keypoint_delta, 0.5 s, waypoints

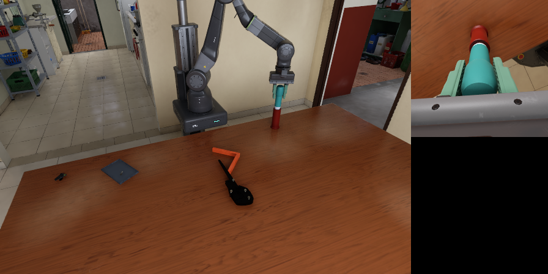R 347 521 1149, -1 100 0, -99 -1 11, 38. Base. Camera 703, -2 55 84, 100 4 0

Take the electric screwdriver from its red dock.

R500476500465500505537501497
